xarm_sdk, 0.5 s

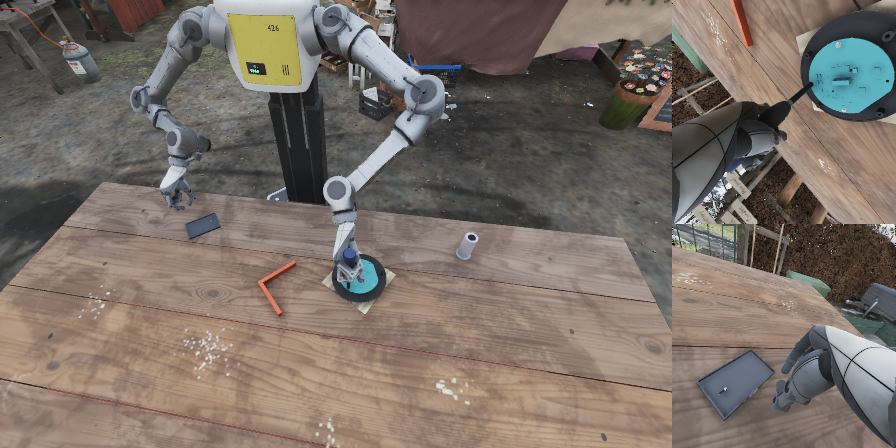R 504 -266 58, 17 22 -96, 86 -51 3, 3, tips 17 36 122, 19 65 124, 7 47 80, -11 44 72. L 739 416 154, 48 81 -34, -62 58 52, 0, tips 25 -81 122, 25 -82 99, 6 -51 83, -12 -39 77. Base. Camera 1152 409 870, -62 -12 -78, -16 99 -2
right.set_servo_cartesian([503.9, -265.8, 57.6, 178.0, -16.0, 59.9])
right.set_gripper_position(27)
right.move_thumb(17.4, 36.4, 122.0)
right.move_index(18.6, 65.0, 123.8)
right.move_middle(7.1, 46.8, 80.0)
right.move_ring(-10.6, 43.6, 71.5)
left.set_servo_cartesian([739.0, 415.6, 154.2, 123.1, 51.6, 176.7])
left.set_gripper_position(0)
left.move_thumb(24.6, -80.6, 121.7)
left.move_index(24.6, -81.8, 98.9)
left.move_middle(6.0, -51.4, 83.0)
left.move_ring(-12.2, -38.5, 76.9)
base.move(0.0, 0.0, 0.0)

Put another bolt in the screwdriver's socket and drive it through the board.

right.set_servo_cartesian([504.0, -265.4, 57.7, 178.0, -16.0, 59.9])
right.move_thumb(17.8, 36.3, 122.0)
right.move_index(18.6, 64.8, 123.7)
right.move_middle(7.1, 46.9, 80.1)
right.move_ring(-10.7, 43.4, 71.1)
left.set_servo_cartesian([738.2, 417.6, 149.9, 122.0, 51.4, 175.8])
left.move_thumb(28.1, -95.8, 109.2)
left.move_index(24.5, -77.1, 96.9)
left.move_middle(5.8, -51.2, 78.8)
left.move_ring(-12.4, -39.8, 71.1)
base.move(0.0, -0.1, 0.0)
